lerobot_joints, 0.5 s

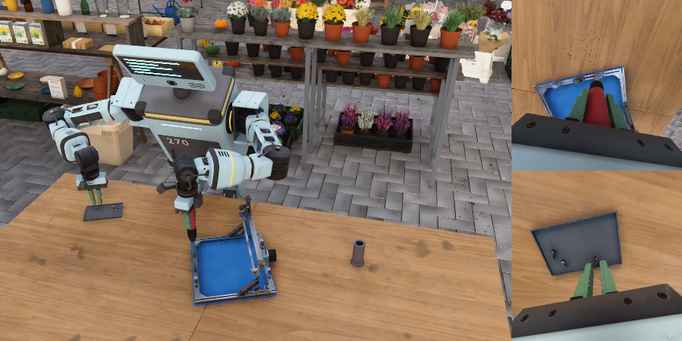R joints 84 74 -69 134 -107 86 32, 356 -316 34, 0 0 -100, 45 -89 -1, 14. L joints 120 36 -80 92 93 -99 147, 544 180 172, -4 -3 -100, -100 -1 4, 31. Torso joints 360. Base. Camera 1747 778 1190, -81 -25 -53, -28 96 -2
{"right_j1.pos": 84.5, "right_j2.pos": 74.1, "right_j3.pos": -69.3, "right_j4.pos": 134.3, "right_j5.pos": -106.7, "right_j6.pos": 86.0, "right_j7.pos": 32.3, "right_grip.pos": 12, "left_j1.pos": 119.6, "left_j2.pos": 35.8, "left_j3.pos": -80.4, "left_j4.pos": 92.1, "left_j5.pos": 93.0, "left_j6.pos": -99.1, "left_j7.pos": 147.5, "left_grip.pos": 28, "t1.pos": 359.5, "forward.pos": 0.0, "left.pos": 0.0, "turn_left.pos": 0.0}

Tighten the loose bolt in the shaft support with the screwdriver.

{"right_j1.pos": 84.5, "right_j2.pos": 74.2, "right_j3.pos": -69.3, "right_j4.pos": 134.4, "right_j5.pos": -106.7, "right_j6.pos": 86.0, "right_j7.pos": 32.3, "right_grip.pos": 12, "left_j1.pos": 122.1, "left_j2.pos": 35.9, "left_j3.pos": -78.7, "left_j4.pos": 95.2, "left_j5.pos": 94.3, "left_j6.pos": -101.9, "left_j7.pos": 150.6, "left_grip.pos": 0, "t1.pos": 359.6, "forward.pos": 0.0, "left.pos": 0.0, "turn_left.pos": 0.0}
